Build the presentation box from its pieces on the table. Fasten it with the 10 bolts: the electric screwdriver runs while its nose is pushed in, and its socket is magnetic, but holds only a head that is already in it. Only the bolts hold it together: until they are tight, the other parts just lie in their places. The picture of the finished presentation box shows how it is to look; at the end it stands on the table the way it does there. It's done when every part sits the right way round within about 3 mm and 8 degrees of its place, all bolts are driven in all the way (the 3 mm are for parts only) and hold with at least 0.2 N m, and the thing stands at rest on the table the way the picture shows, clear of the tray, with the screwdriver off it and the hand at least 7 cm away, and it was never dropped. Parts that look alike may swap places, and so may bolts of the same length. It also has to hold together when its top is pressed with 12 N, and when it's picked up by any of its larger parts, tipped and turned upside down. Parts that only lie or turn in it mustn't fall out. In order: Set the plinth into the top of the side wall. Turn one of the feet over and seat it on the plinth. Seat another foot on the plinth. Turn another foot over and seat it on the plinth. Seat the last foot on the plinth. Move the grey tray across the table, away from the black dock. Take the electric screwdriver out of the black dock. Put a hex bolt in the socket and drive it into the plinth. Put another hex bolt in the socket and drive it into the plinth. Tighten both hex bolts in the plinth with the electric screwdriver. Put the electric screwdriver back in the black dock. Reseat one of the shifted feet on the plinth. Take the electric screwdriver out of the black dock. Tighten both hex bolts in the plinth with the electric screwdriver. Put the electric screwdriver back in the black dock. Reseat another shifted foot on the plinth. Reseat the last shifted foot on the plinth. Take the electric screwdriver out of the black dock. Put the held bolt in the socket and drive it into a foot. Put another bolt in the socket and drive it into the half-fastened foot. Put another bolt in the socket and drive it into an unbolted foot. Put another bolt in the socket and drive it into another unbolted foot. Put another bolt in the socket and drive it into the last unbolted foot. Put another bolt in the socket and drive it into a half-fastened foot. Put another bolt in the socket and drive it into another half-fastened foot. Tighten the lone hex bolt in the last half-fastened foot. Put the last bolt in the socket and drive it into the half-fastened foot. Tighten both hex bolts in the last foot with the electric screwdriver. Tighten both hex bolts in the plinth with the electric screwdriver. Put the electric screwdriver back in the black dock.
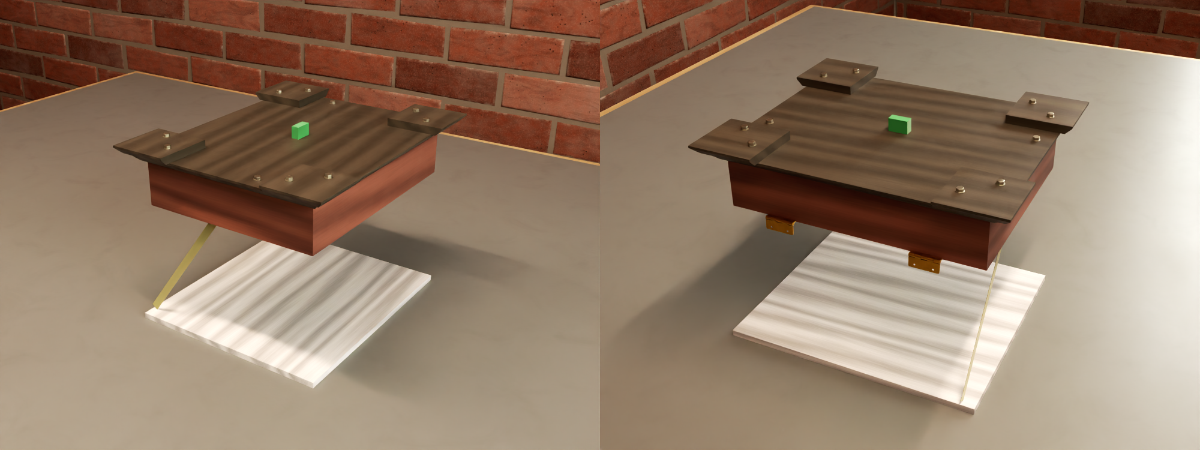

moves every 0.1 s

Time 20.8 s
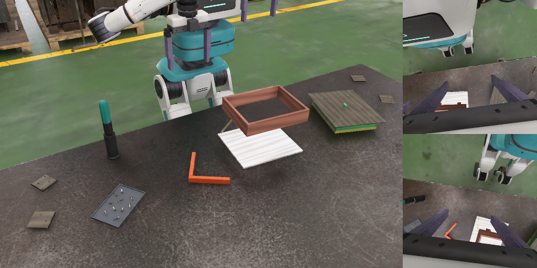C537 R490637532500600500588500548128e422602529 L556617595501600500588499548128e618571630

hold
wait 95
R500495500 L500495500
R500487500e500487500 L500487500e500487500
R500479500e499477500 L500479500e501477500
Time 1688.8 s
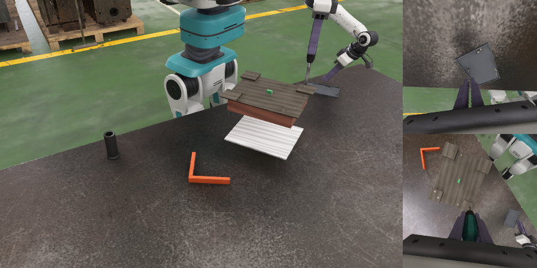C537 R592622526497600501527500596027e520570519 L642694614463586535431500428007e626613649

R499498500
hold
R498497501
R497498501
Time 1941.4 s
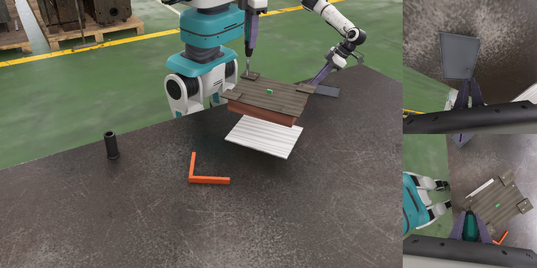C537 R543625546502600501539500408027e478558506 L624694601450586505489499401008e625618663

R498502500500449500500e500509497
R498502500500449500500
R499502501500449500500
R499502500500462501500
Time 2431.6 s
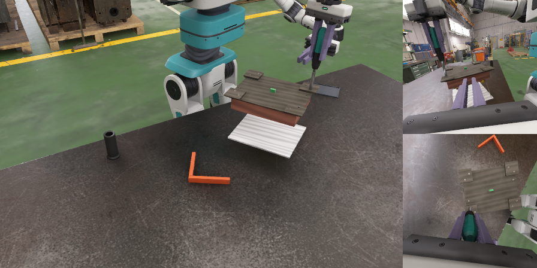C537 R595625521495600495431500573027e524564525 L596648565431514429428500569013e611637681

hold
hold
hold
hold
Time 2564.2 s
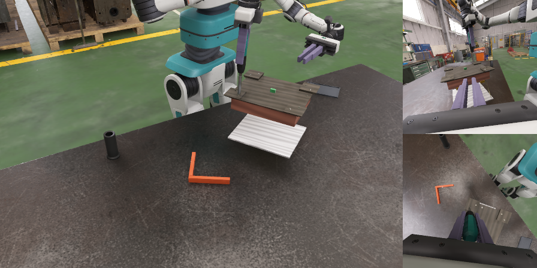C537 R532623511493600501526501596027e464577502 L596648565431514429428500569013e611637682

R500500500501484500500
R500500501
R500500501500499500500
hold
hold
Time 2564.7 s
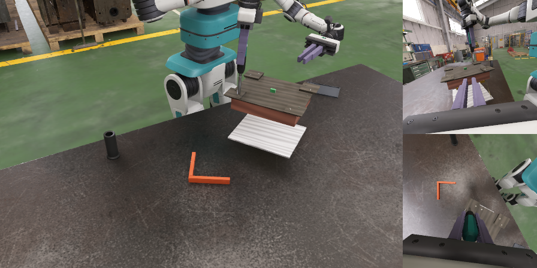C537 R532624511493600501517500599027e464576502 L596648565431514429428500569013e611637681

R500499499
hold
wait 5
R500500501
R500502501500501500500
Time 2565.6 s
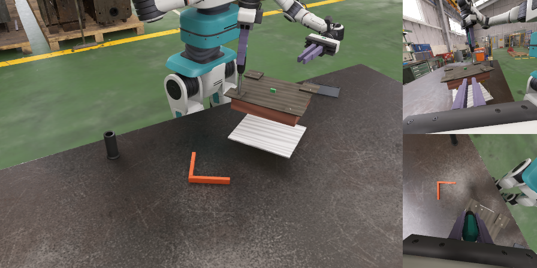C537 R532624511493600501517500598027e464576502 L596648565431514429428500569013e611637681

R501502501500512500500
R501501501500526500500
R500501501500532500500
R500501501501533500500
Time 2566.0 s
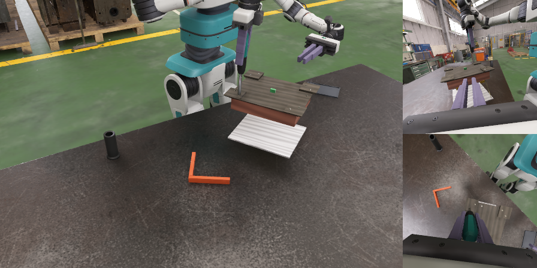C537 R532624511494600503548501588027e464577502 L596648565431514429428500569013e611637681

R499501500501532500500
R499502500500532500500
R499502499500533500500e493497501
R499501499500533500500
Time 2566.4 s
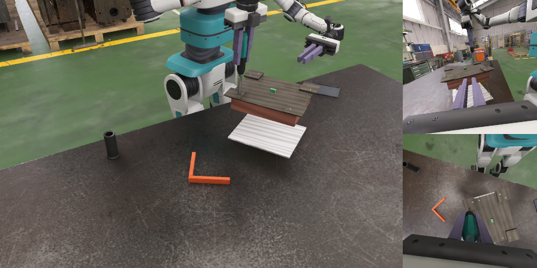C537 R532625511497600506584500554027e461576503 L596648565431514429428500569013e611637681

R500501499500533501500
R500501500500533501500
R500501500500533500500
R500501500500532500500
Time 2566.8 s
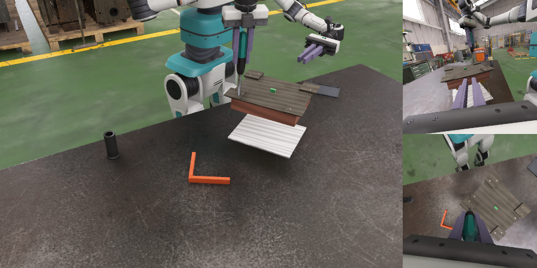C537 R532624511500600506600500506027e459576503 L596648565431514429428500569013e611637681

R500501501501532500500
R499501501501533500500e493497502
R499501500500533500500
R499501500500532500500
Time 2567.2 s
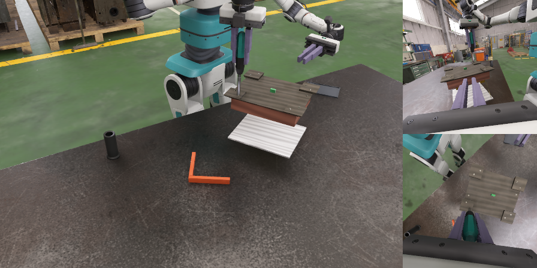C537 R532624511503600506590499457027e456575504 L596648565431514429428500569013e611637682

R499501500500532500500
R499501499500533500500
R500501499500533501500
R501501499500533501500
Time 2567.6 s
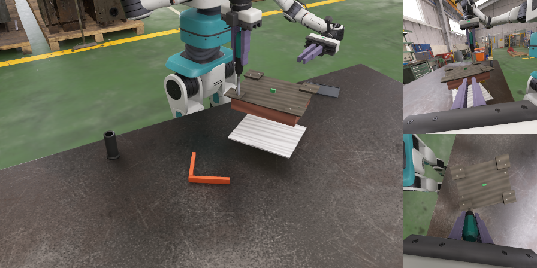C537 R532624511506600504558500419027e455575504 L596648565431514429428500569013e611637682

R501501499500533500500
R501501500500532500500e498496501
R501501500500532500500
R501501500500533500500
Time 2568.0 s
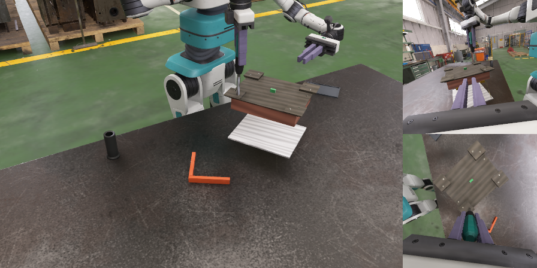C537 R532624511507600501512500401027e454574504 L596648565431514429428500569013e611637682

R500501500500533500500
R500502500500532500500
R500502500500533500500
R500501500500533500500
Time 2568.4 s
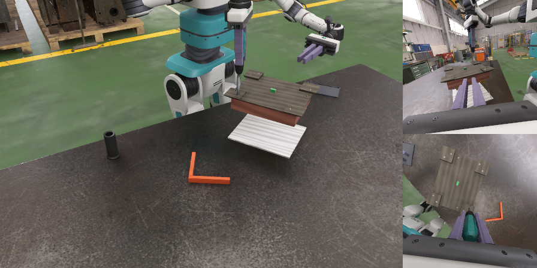C537 R532625511506600497462500408027e455574504 L596648565431514429428500569013e611637682

R500501500500532500500e502495500
R500501500500532500500
R500501500500533500500
R500501500500533500500
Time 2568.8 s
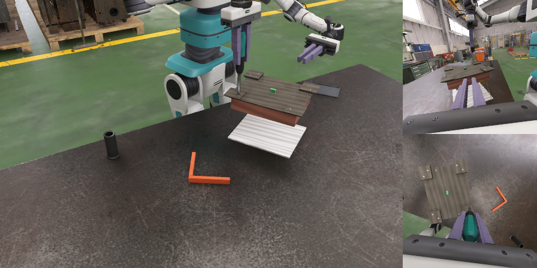C537 R532624511505600494422500438027e456572504 L596648565431514429428500569013e611637681

R500501501500533501500
R499501501501533501500
R499501501501532500500e503495500
R499501500500532500500
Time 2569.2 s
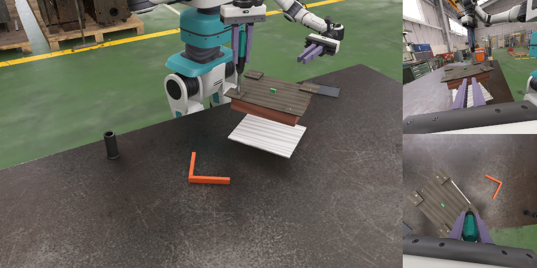C537 R531624511501600493401500483027e458571504 L596648565431514429428500569013e611637681

R499501500500533500500
R499501499500533500500
R500501499501533501500
R500502499501531501500
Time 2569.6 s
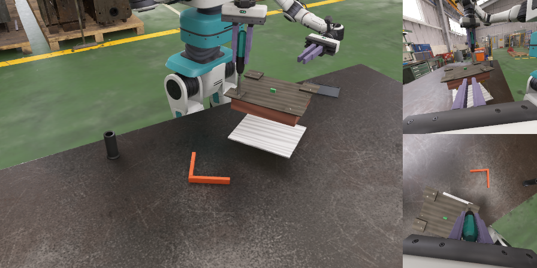C537 R531624511498600494406500533027e460570504 L596648565431514429428500569013e611637681

R500502500500520500500
hold
hold
hold
hold
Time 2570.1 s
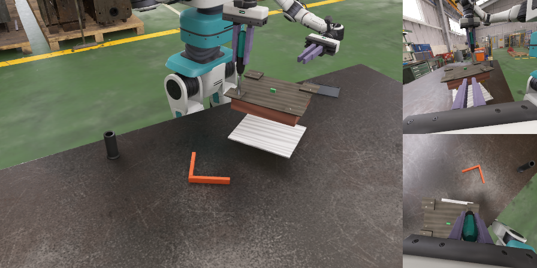C537 R531625511497600494413500550027e460569504 L596648565431514429428500569013e611637681

R500501500
R500499500
R500497500500498501500
R500497499500495501500
R501496499500488500500
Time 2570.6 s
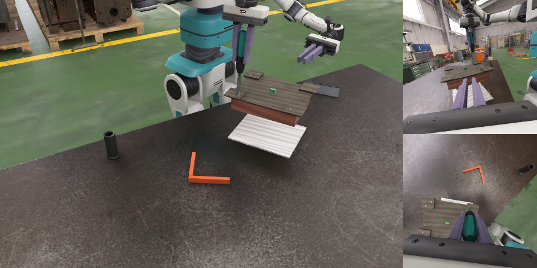C537 R531624511496600494411499545027e461569504 L596648565431514429428500569013e611637681

R501497500501474501500e500498500
R500499500502461502500
R501499500502455503500
R501499500502452503500
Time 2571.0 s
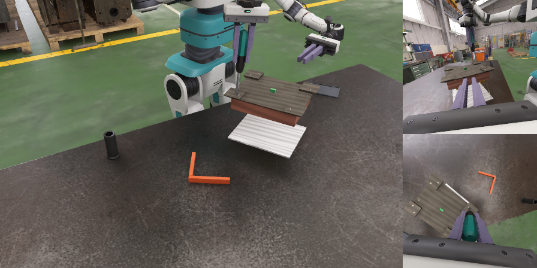C537 R531624511496600495401495487027e461570504 L596648565431514429428500569013e611637681

R500499500503451503500e501501500
R500499500503451502500
R500499501503451502500
R500499500503451502500
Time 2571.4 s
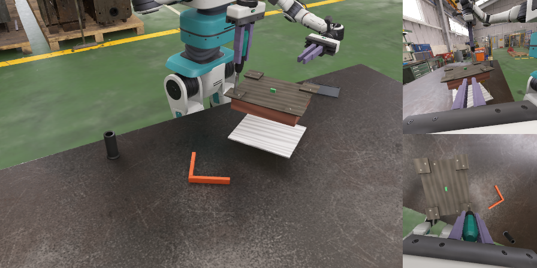C537 R531624511496600496437494422027e462571503 L596648565431514429428500569013e611637682

R500499500503451502500e501501499
R500499500503451502500
R500500500503451502500
R500500500503451502500
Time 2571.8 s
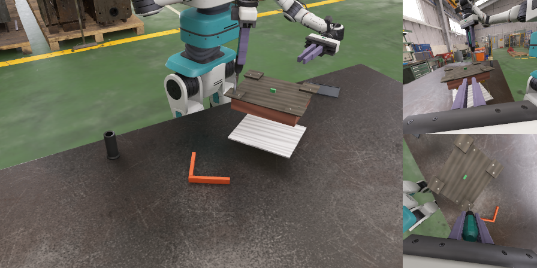C537 R532624510495600497508498400027e462572503 L596648565431514429428500569013e611637681

R500499500503450502500e501501500
R500499500503450502500
R501499501503451501500
R501499501504451501500
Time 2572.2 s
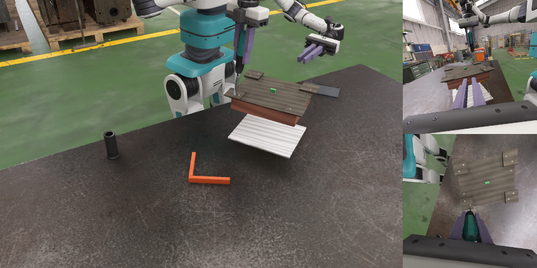C537 R532624511495600498574502433027e463573503 L596648565431514429428500569013e611637682

R500499500504451501500e501501499
R500499500503451501500
R500499500503451501500
R500499500503451501500
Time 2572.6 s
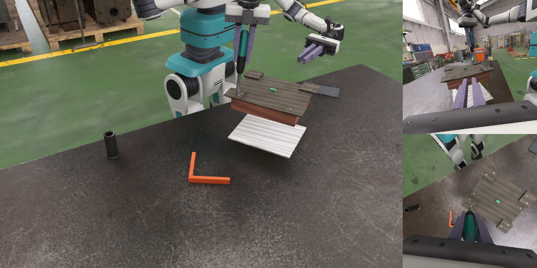C537 R532623511494600499600506502027e463575502 L596648565431514429428500569013e611637681

R500499500503451501500
R500500500503450501500e501498500
R500500500504450501500e499492501
R500499500504451500500
